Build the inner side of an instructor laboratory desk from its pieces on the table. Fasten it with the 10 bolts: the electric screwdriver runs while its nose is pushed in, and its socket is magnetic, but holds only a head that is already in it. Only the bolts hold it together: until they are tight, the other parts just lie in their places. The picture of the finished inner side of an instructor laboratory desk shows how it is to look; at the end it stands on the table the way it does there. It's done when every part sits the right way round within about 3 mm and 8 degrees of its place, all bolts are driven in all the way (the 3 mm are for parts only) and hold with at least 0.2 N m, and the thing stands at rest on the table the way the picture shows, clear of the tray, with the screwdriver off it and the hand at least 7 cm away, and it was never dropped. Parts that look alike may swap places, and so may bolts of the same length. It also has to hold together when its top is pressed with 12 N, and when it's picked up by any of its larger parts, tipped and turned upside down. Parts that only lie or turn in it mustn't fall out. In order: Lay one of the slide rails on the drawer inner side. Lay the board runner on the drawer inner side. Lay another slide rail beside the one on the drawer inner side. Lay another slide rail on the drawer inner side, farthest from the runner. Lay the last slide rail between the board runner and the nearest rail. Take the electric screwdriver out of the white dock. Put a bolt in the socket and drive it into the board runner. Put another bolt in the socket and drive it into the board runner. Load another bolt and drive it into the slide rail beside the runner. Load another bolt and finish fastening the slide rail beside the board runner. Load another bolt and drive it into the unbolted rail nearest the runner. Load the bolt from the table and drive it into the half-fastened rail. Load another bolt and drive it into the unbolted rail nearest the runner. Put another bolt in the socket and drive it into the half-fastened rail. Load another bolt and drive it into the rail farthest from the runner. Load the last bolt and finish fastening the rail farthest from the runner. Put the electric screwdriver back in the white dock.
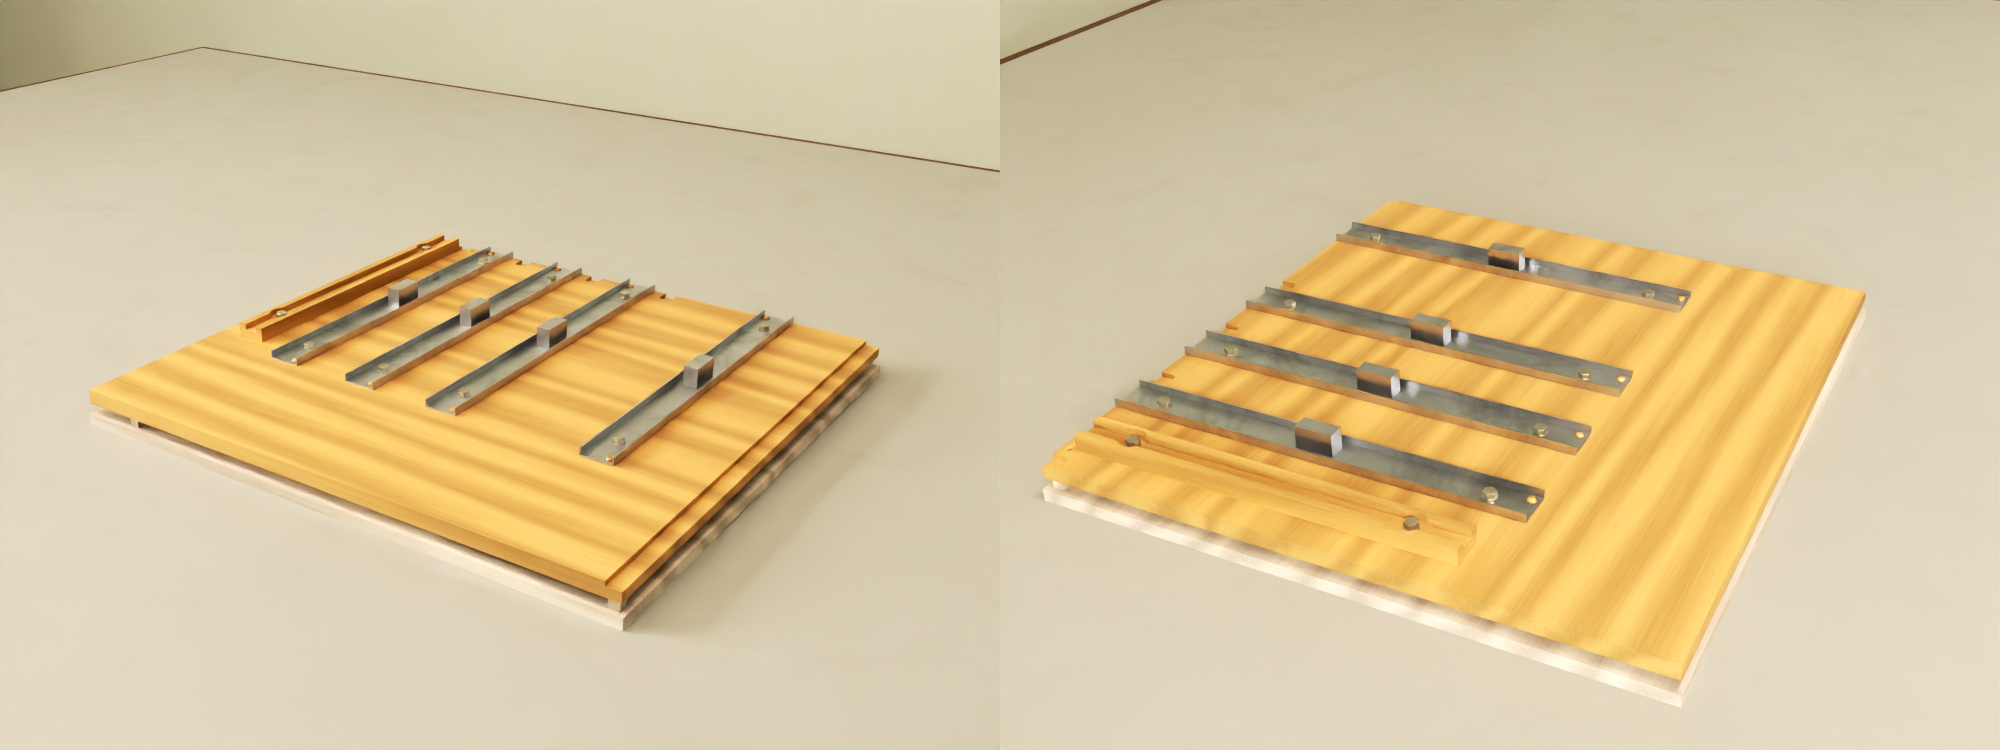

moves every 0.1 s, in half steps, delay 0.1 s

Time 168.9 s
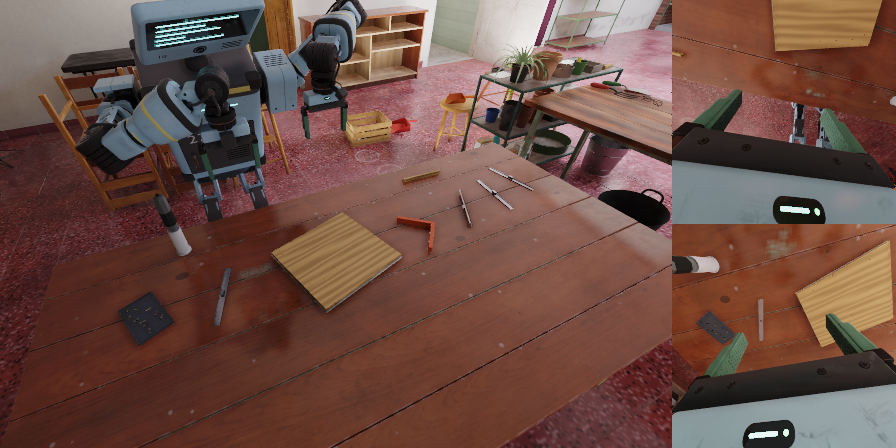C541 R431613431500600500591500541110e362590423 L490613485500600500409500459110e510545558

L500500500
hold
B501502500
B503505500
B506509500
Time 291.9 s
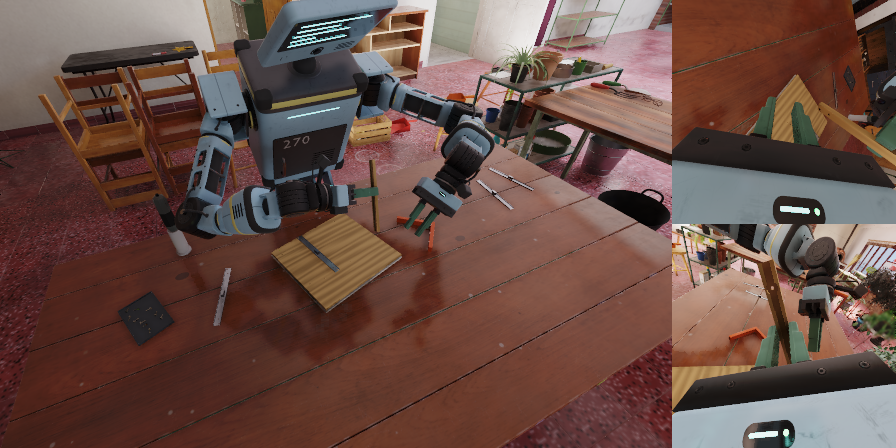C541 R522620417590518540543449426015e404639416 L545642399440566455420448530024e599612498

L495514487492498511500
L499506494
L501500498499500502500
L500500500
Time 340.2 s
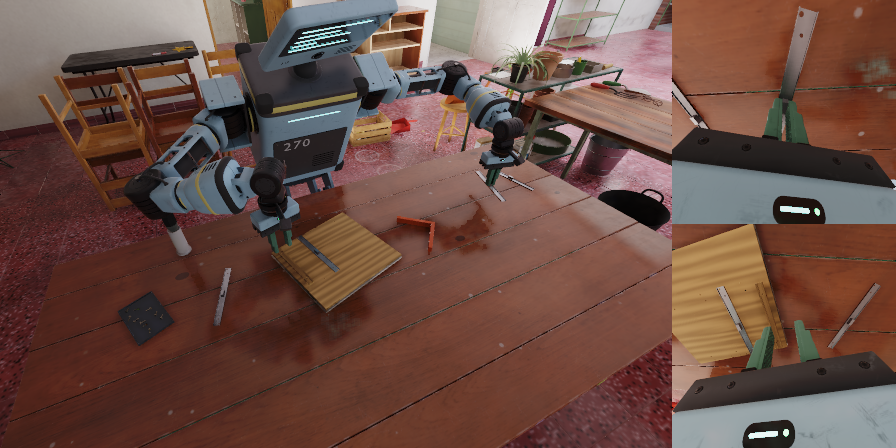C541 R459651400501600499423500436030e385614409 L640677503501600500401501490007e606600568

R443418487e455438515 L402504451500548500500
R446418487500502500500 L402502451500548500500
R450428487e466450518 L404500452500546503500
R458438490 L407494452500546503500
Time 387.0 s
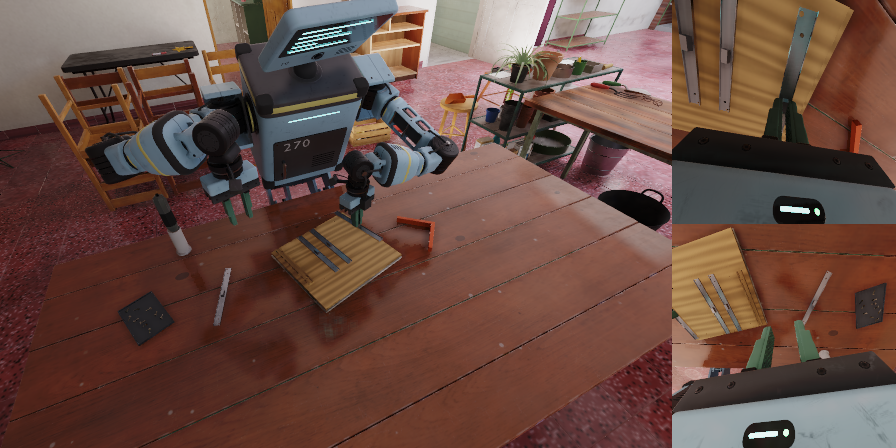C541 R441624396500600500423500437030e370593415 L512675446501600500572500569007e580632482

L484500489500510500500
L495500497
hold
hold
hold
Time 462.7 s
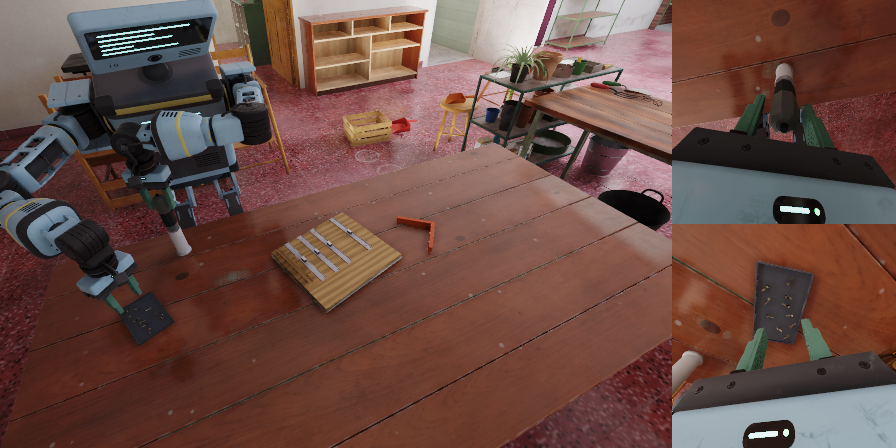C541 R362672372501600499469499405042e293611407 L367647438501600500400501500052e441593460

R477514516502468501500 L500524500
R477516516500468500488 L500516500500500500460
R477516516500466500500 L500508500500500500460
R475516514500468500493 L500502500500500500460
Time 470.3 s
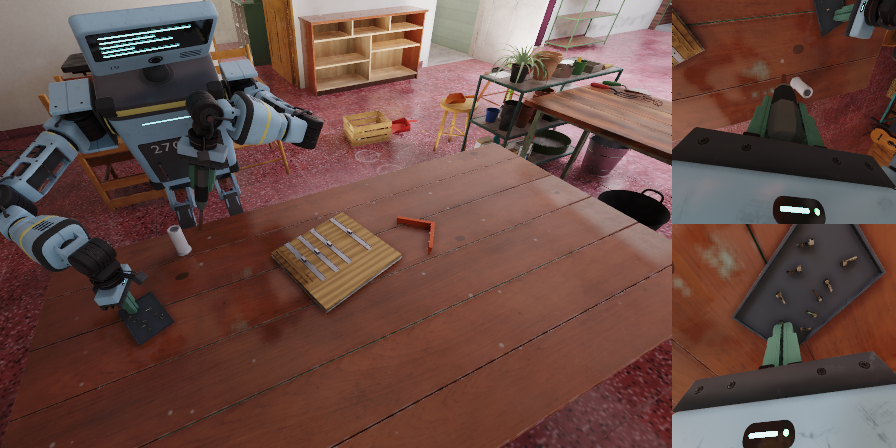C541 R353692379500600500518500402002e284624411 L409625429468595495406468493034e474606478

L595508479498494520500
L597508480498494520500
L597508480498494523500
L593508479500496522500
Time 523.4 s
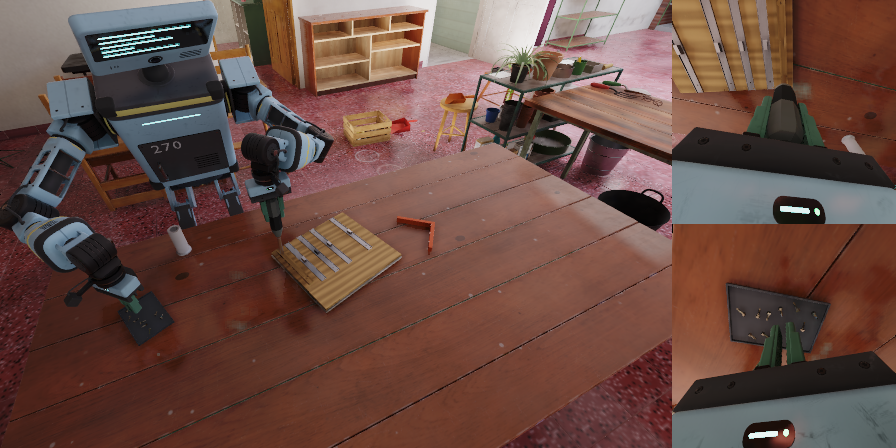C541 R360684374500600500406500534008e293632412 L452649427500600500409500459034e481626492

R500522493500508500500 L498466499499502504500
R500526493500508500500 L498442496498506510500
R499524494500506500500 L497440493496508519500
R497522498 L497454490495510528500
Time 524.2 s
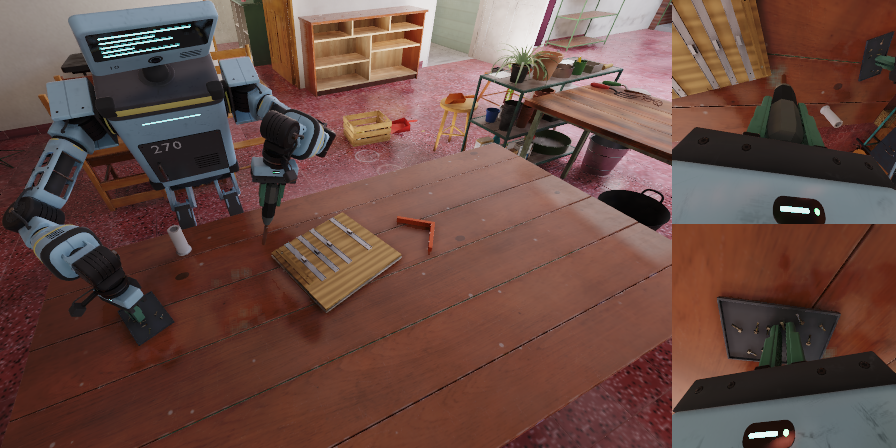C541 R360692372500600500408500539008e294635414 L451634424470595495409470470034e482620492

R500502500500500500492 L495482489490514532500
L496480488488512531500
L498480489489510529500
L499484492490508525500
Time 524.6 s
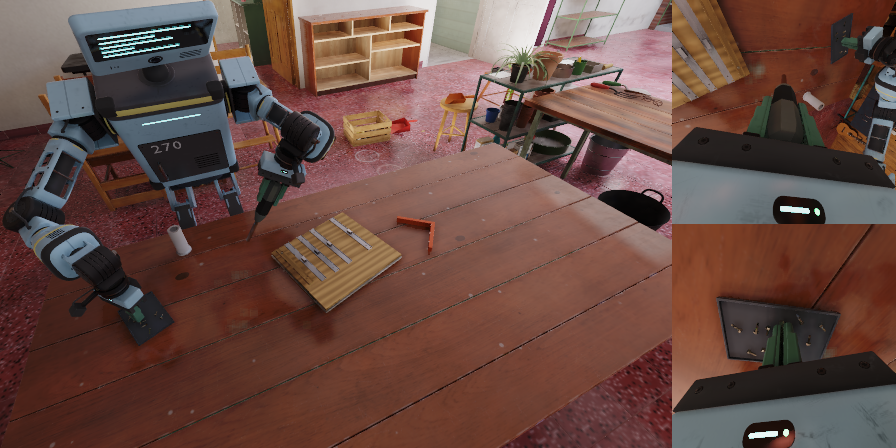C541 R360692372500600500408500539002e294635414 L450630422448585492417447483034e482623492

L499490494493504517500
hold
hold
hold
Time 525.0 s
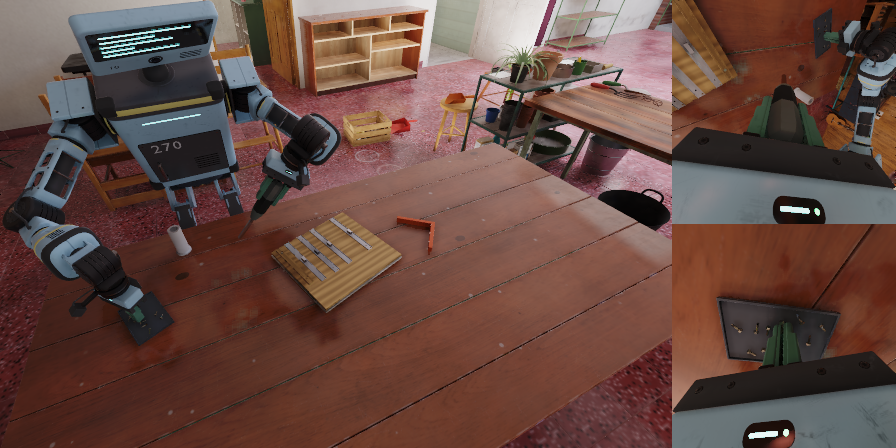C541 R360692372500600500408500539002e294635414 L450629421439579490422438487034e482624493

hold
L500498500
hold
Le493506495
Re500508503
hold
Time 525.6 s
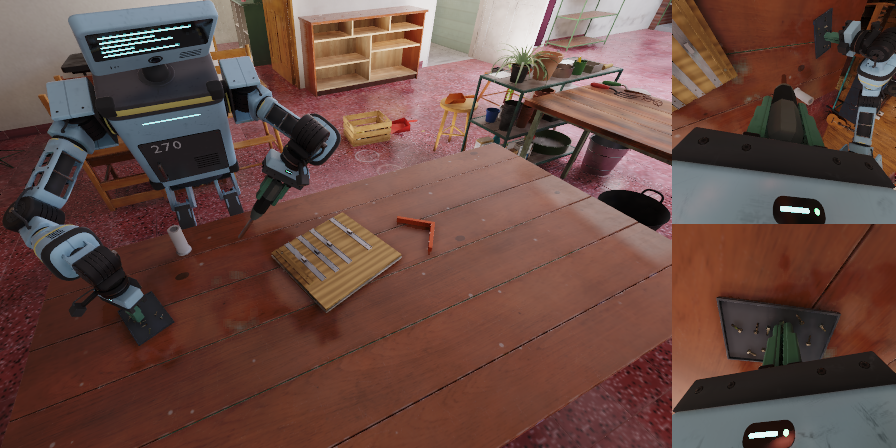C541 R360692372500600500408500539002e294635414 L450629421439579490422439487034e481625492

hold
hold
hold
hold
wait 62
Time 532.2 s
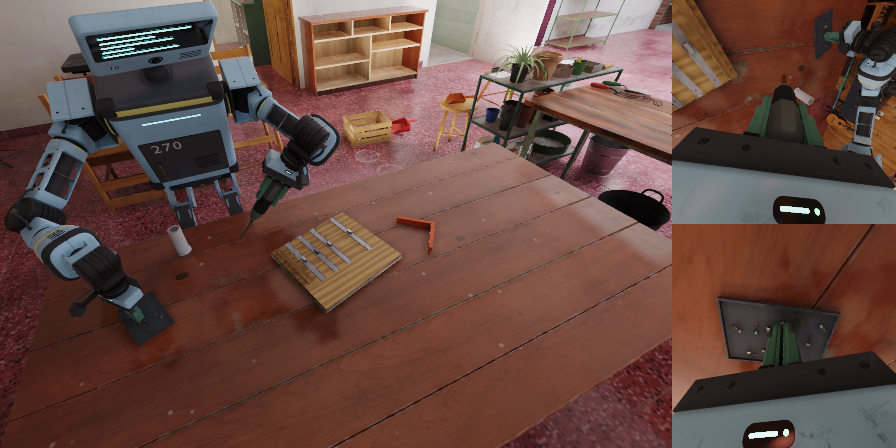C541 R360692372500600500408500539002e294636414 L450629421439579490422439487034e481626492

hold
hold
hold
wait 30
R500492500
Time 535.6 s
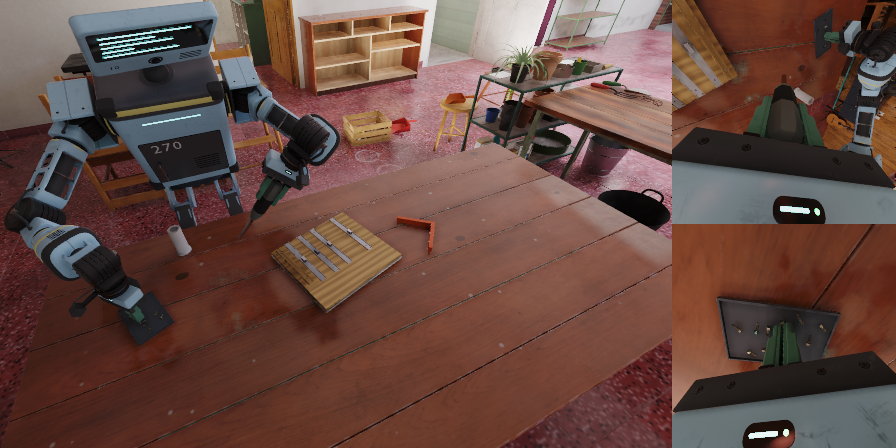C541 R360692372500600500408500539002e294636414 L450629421439579490422439487034e481626492

R500476500
R505456503500494497500
R510442510501488496500
R525448520501474491500
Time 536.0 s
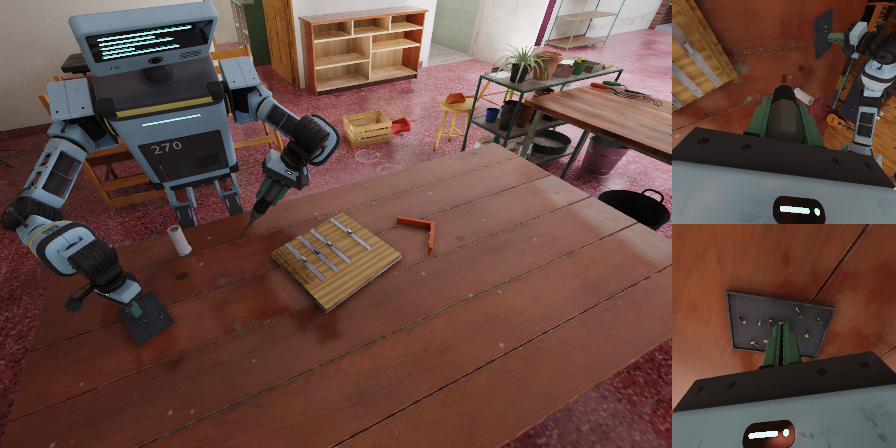C541 R361685373502600500407501536002e294634413 L450629421439579490422439487034e481626492

R543464530500458486500
R552480537500450483500
R552488537498448482500
R551492538495448479500
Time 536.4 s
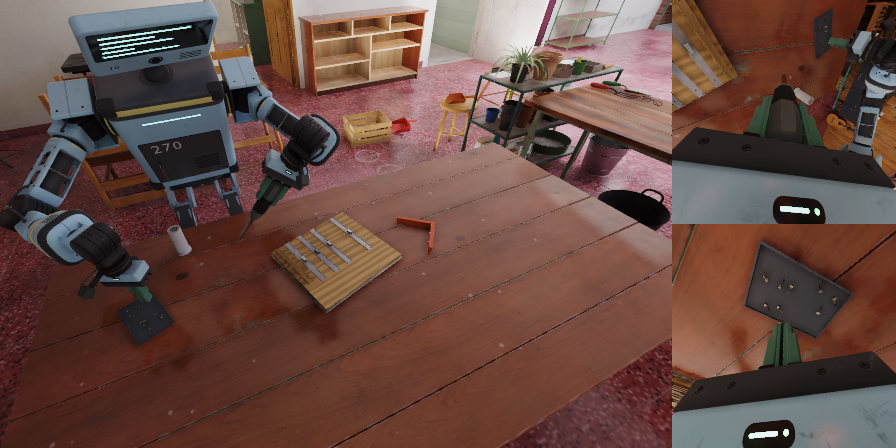C541 R370678380512599502401512505002e294632412 L450629421439579490422439487034e481625492

R553494540493448478500
R552492537492448480500
R552490537491450479500
R551488538489450478500
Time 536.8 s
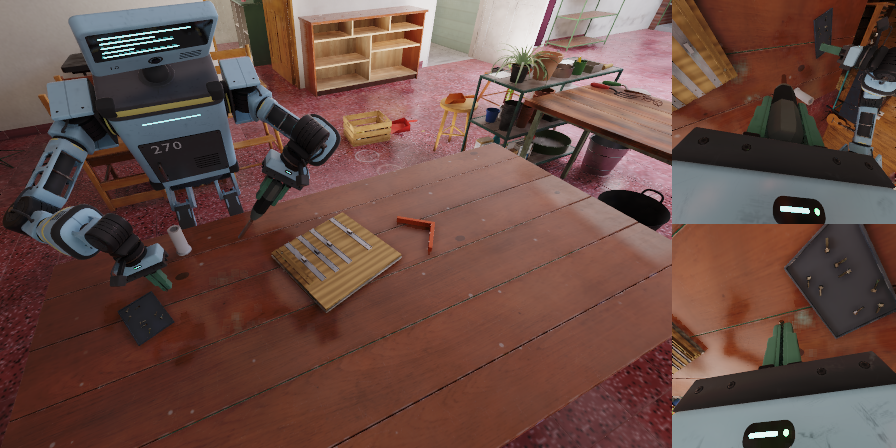C541 R382676388526596504410526465002e296634413 L450629421439579490422439487034e481626492

R550488540488450479500
R550490540485452480500
R551492538482452477500
R551492538482452477500
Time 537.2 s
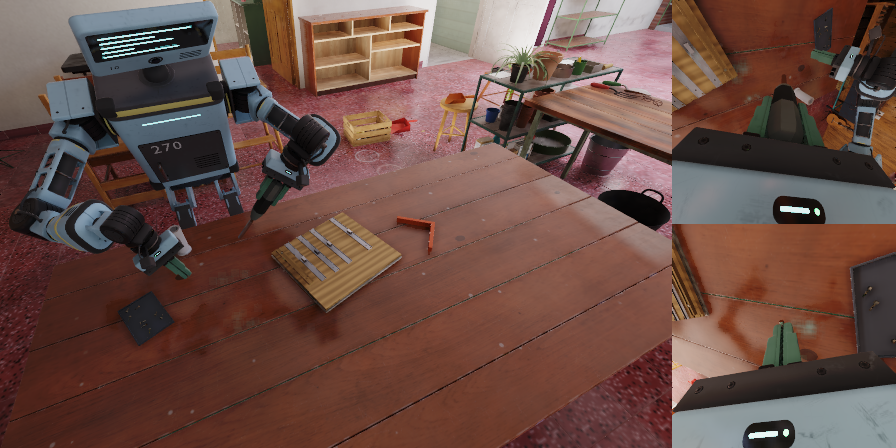C541 R393674397539592506434533432002e298636414 L450629421439579490422439487034e481625492

R551490538480452476500
R551490538478454475500
R548490539477456477500
R547490538474458477500
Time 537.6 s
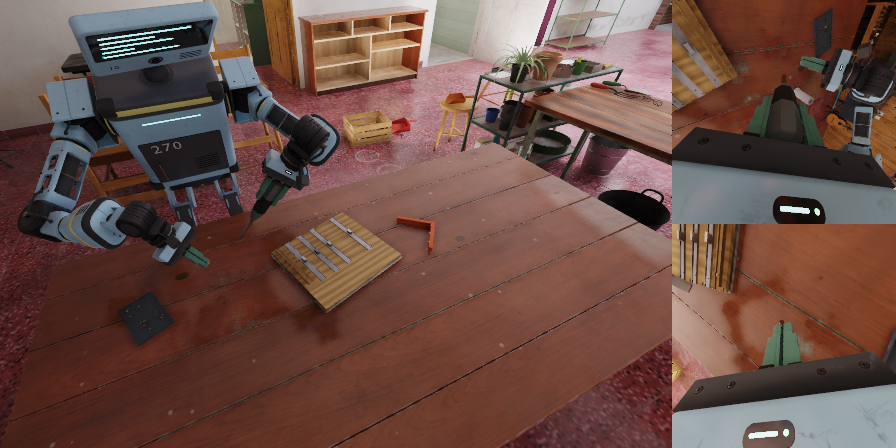C541 R405672405553585508469528409002e301639415 L450629421439579490422439487034e481626492

R548490536473458476500
R549490534473460476500
R546490532473464479500
R535492527478472482500
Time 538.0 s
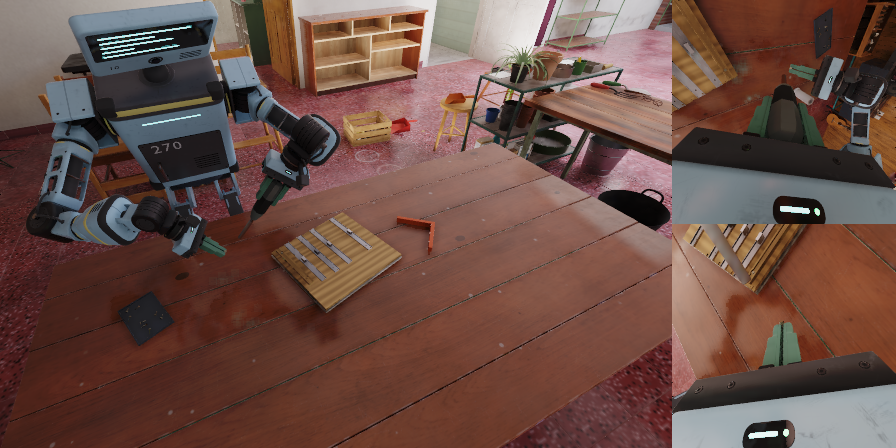C541 R415670413564576510503510401002e304641416 L450629421439579490422439487034e481625492

R523496519486480488500
R512498511493490493500
hold
hold
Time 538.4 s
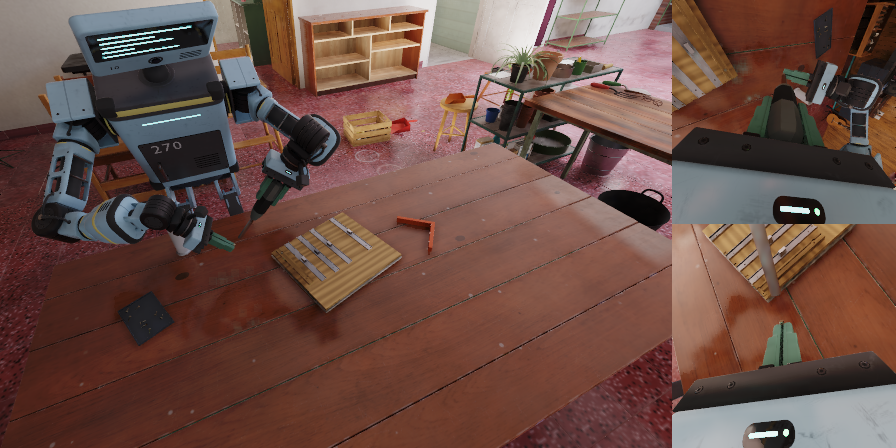C541 R420669417568572511516500401002e306642417 L450629421439579490422439487034e481625492

R498500499500500500500
hold
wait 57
R504496501
R512486501
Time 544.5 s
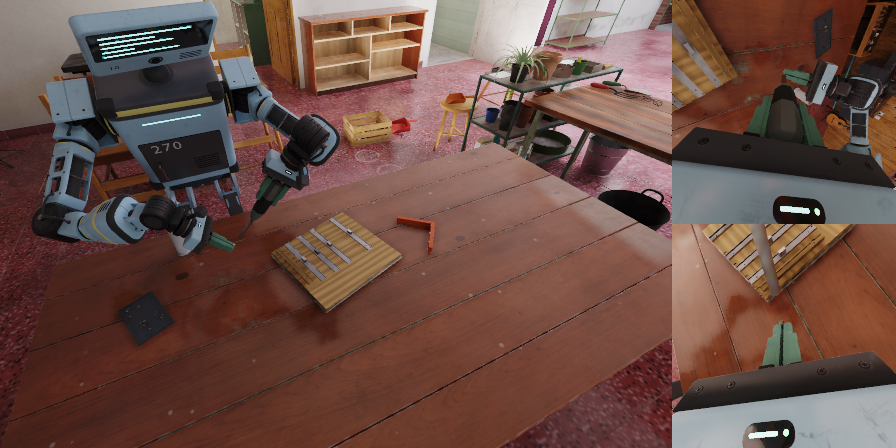C541 R420669416568572511516500401002e306642417 L450629421439579490422439487034e481626492

R516478501
R517478500
R517480500
R513482502
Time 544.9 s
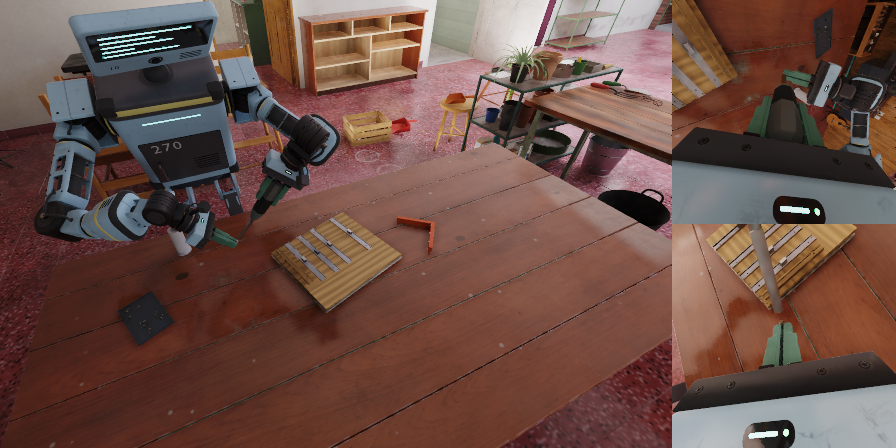C541 R423665416568572511516500401002e310640416 L450629421439579490422439487034e481626492

R509484501
R507488500
R506490502
R508488503
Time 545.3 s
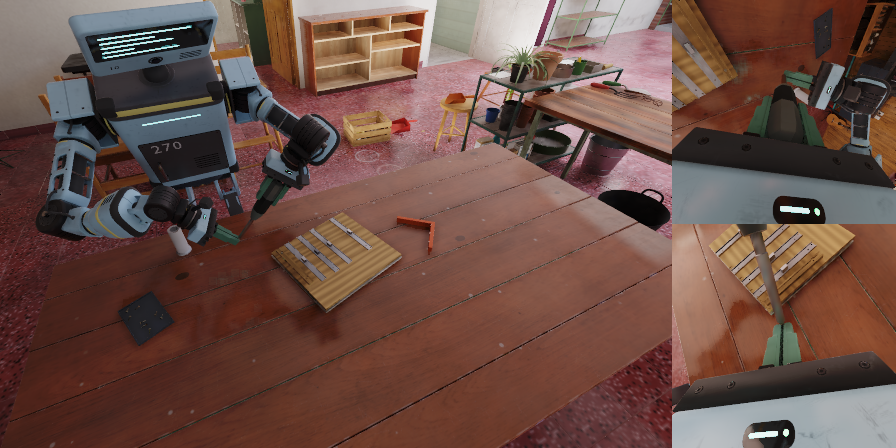C541 R425662417568572511516500401002e312639416 L450629421440579490422439487034e481625492

R509488501
R509488501
R508488503
R507488505
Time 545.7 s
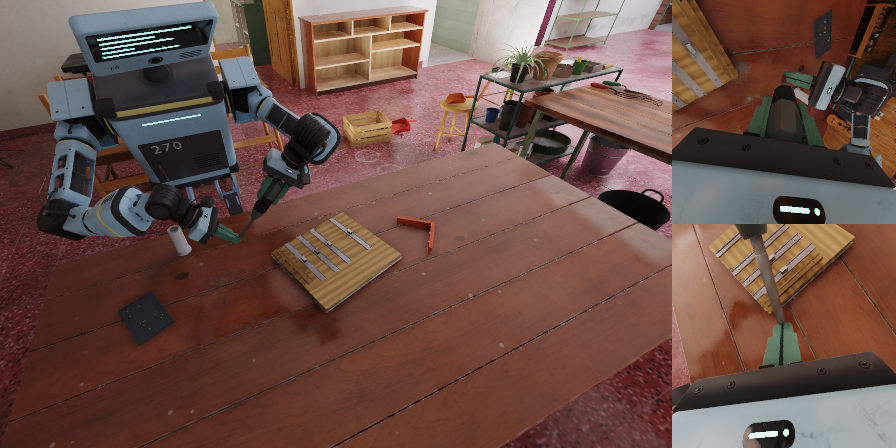C541 R426661416567573511516500401002e314638415 L451628421440579490422439487034e481625492

hold
hold
R503494502
R499500502
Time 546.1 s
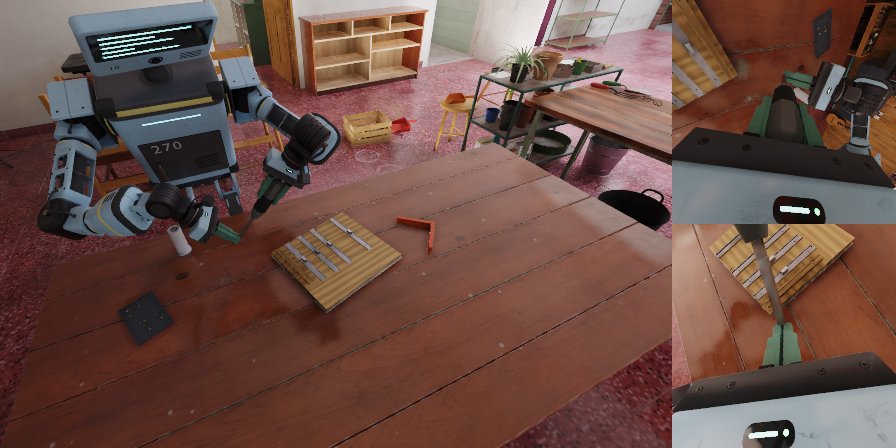C541 R426661417567573511515500401002e314638415 L451628421439579490422438487034e481625492

R497502500
hold
hold
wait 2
Re503512507
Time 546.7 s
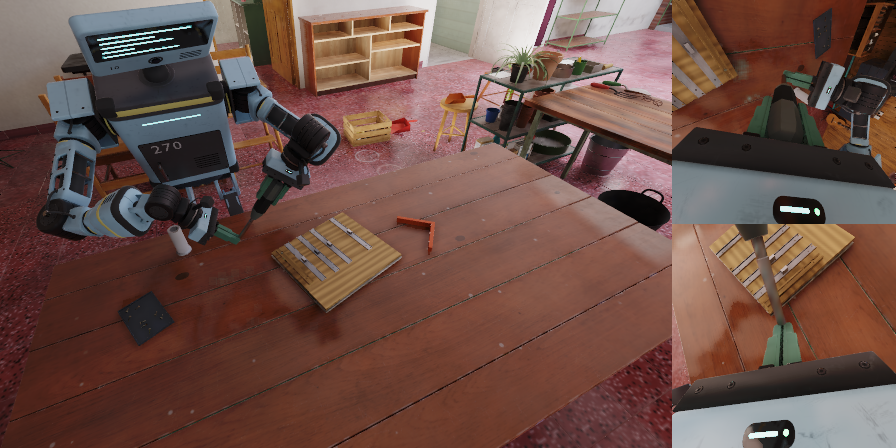C541 R426661417568573511516500401002e313638415 L450628421439579490422438487034e481625492

hold
hold
hold
hold
hold
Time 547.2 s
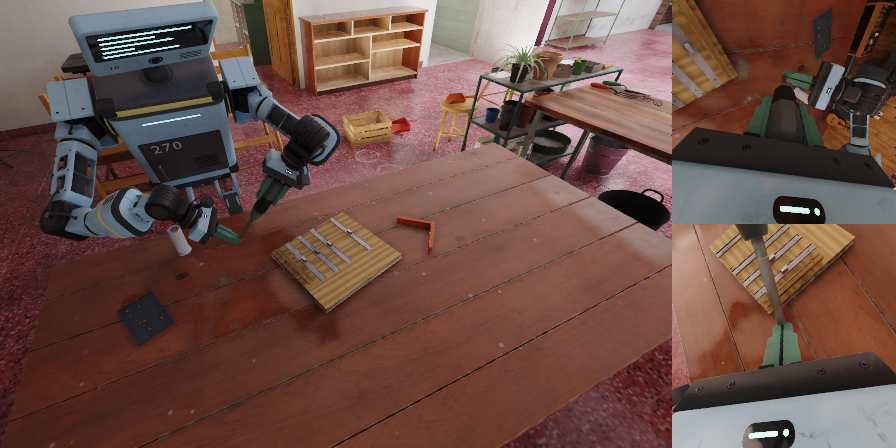C541 R426661417568573511516500401002e313640416 L450629421439579490422438487034e481625492

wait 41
R502498501501500498514
R500500500501500498509
R497502500 L497498500e505492506
hold
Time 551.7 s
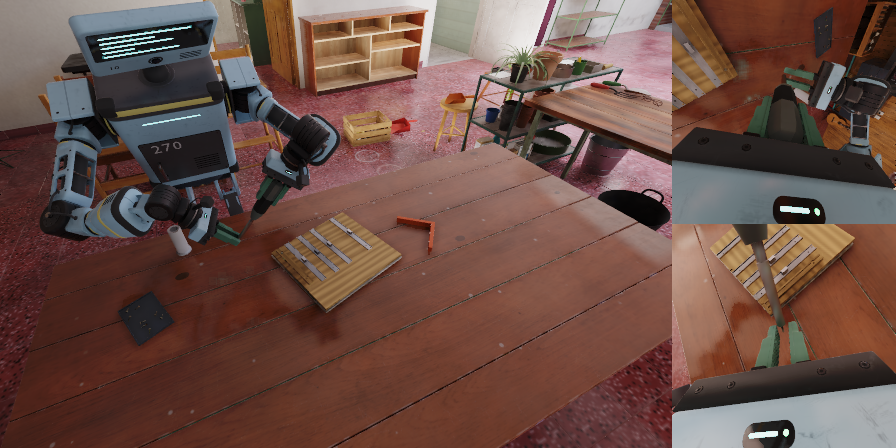C541 R426661417568572511516500401011e313640416 L450629421439579490422439487034e481625492

R497504500 Le510488507
R491514499
R481522496499500502500 L502498501e510488507
R463528486494496505500
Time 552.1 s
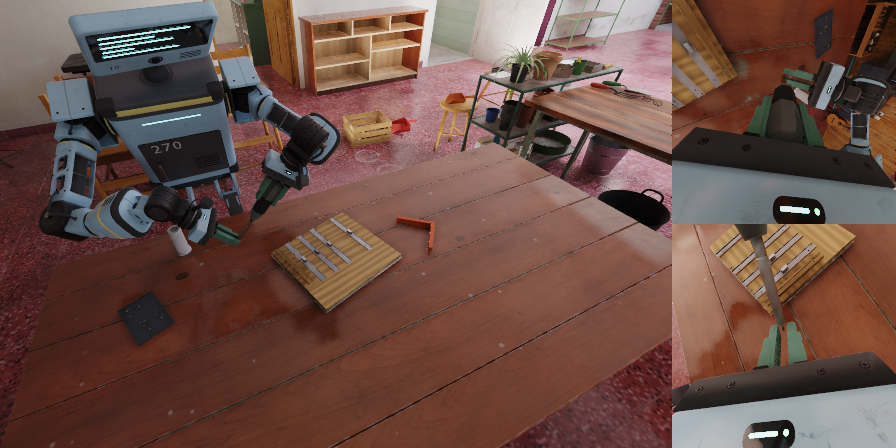C541 R425662417568572511516500401011e312641417 L450629421440579490422439487034e483624493

R442530474490492510500 Le510488507
R428522467487486518500 L506500495501498496500e510476502
R421516459484482523500 L515502486505496489500e506466495
R417512454483480525500 L526506477508494481500
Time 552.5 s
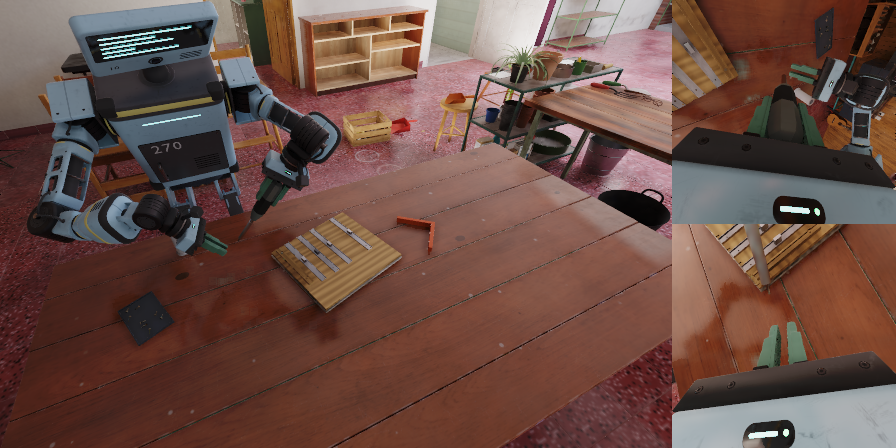C541 R413668412562578510522495403011e304640415 L450629420441580490421440486034e485620494

R416518453483480525500 L535510471511490474500e493456475
R416514453484480526500 L539508469509488470500e491448474
R414516455486480527500 L543510469510488468500
R416516456486478527500 L545508468510488468500
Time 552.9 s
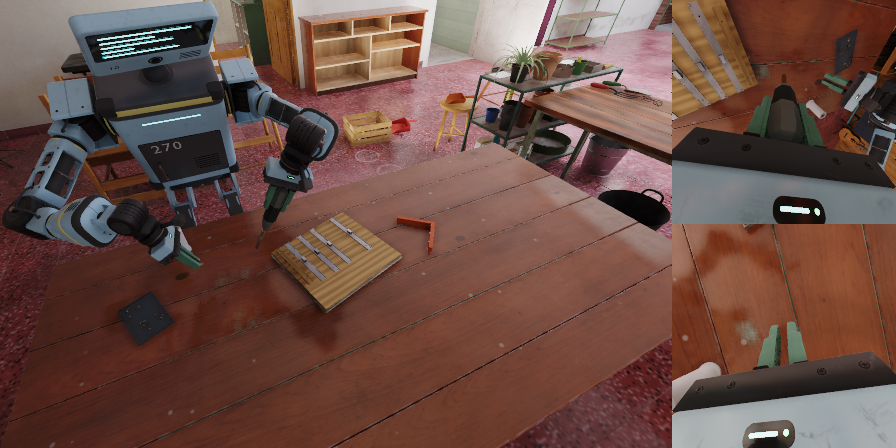C541 R395672401545589507538488408011e295633412 L457632414457590493413457477034e483611490

R416516456486478527500 L543506467509488470500
R416514456489478526500 L540504467507488469500
R413514456490478528500 L539506469507488469500
R413512456492478526500 L537510472505488472500
